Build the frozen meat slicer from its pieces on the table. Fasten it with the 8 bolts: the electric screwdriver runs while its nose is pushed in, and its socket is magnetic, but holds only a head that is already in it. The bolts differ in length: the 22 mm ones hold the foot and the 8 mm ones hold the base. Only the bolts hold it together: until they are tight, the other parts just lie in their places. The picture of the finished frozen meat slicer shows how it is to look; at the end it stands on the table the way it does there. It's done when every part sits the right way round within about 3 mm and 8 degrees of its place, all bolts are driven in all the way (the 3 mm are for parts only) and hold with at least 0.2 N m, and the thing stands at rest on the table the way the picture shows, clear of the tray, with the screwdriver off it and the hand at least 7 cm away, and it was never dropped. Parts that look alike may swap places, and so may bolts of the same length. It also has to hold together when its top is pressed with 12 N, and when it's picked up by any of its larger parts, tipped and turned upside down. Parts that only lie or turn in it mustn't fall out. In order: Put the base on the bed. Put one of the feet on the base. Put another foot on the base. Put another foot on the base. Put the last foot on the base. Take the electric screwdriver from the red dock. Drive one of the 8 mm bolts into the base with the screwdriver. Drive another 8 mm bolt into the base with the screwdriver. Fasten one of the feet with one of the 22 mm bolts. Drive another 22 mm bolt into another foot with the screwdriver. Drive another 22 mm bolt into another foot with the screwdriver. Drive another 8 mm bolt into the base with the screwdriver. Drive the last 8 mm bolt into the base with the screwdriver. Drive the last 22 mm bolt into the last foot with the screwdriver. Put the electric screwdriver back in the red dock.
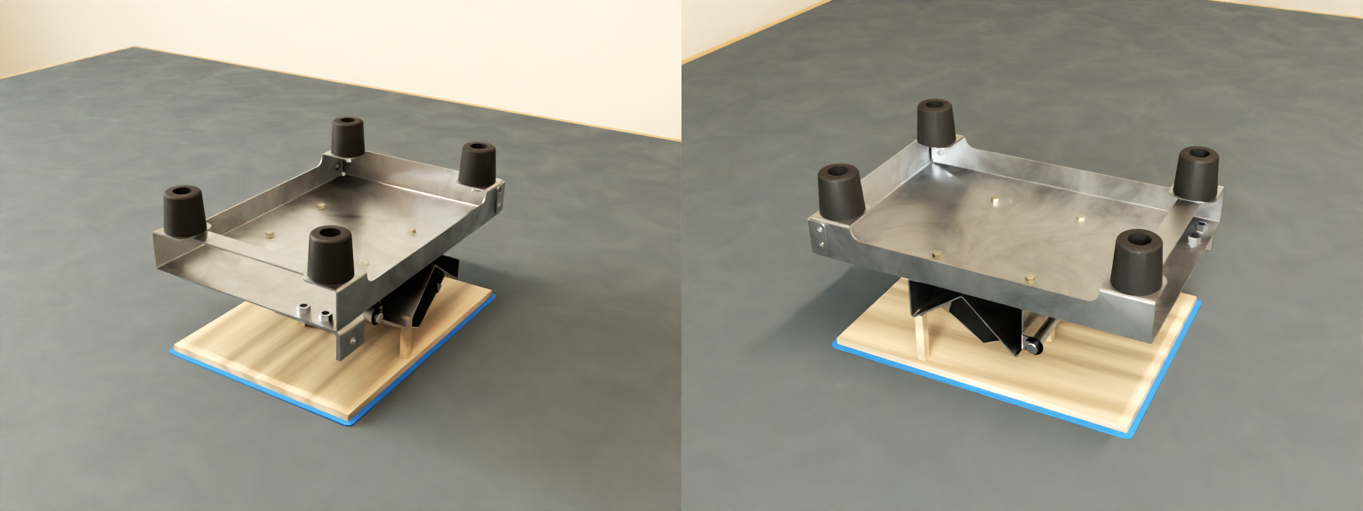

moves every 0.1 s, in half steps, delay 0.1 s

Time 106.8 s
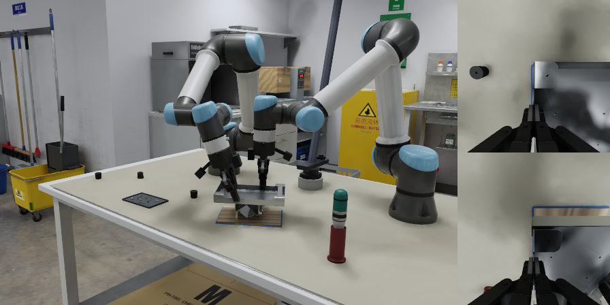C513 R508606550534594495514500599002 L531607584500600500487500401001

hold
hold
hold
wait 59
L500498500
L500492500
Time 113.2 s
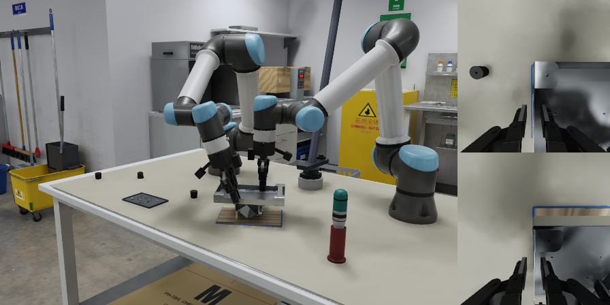C513 R508606550534594495514500599022 L531607584500600500487500401022

L500480500
L500468500
R498498500 L500462498502504502524
R496492501 L498462500503512504500
R492480501 L498470500505522505500
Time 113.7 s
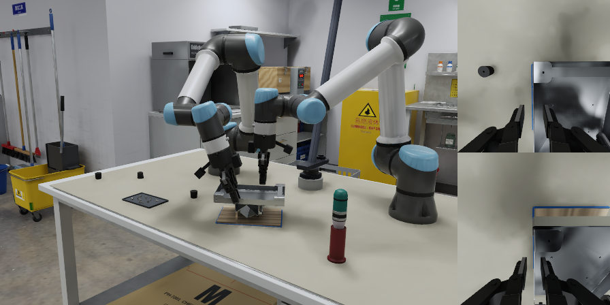C513 R507605550534594495514500599022 L531599584498600501483500401046

R488464504 L498478500505530507500
R485452508502504502526 L498484498507532509500
R482446515504512501500 L496486499507534509500
R481440525504522501500 L496488499507536509500
R485438535506530501500 L496490499508536511500
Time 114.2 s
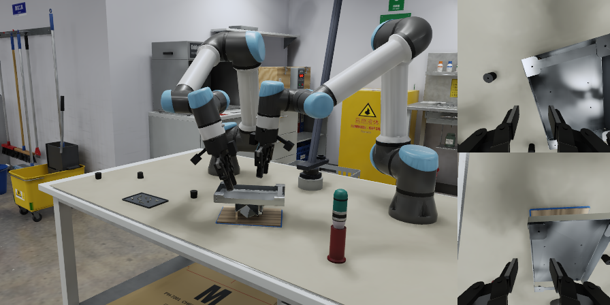C513 R503592553533594494523498597048 L530594584491599509453503412046

R486438542507534503500 L496488499508534511500
R487438548508536503500 L496486499508534511500
R489440552508534503500 L495488497506534511500
R492444556508534503500 L495488497506534511500
R495450561508536503500 L495488497504534512500
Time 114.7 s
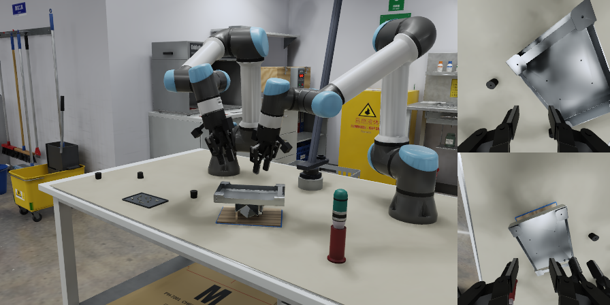C513 R500576567528596490553494584048 L529591583485597519427502432046

R499456563508536503500 L495488497502534514500
R505460566508536503500 L496488499501534518500
R514466567508536503500 L498488498501532518500
R520472568507536503500 L496488499501532518500
R524482569508536503500 L495490497501532518500
